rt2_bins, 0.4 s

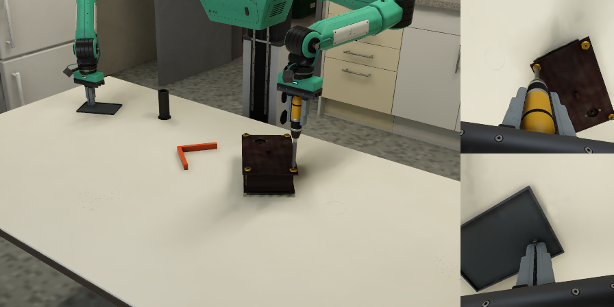R 462 -424 15, 0 0 -100, 15 -99 0, 2. L 565 541 238, 3 0 -100, 0 -100 0, 30. Base. Camera 1821 1258 860, -71 -53 -45, -60 80 1

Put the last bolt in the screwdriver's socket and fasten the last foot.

0 127 129 134 129 128 130 254 129 128 127 128 128 128 210 128 128 128
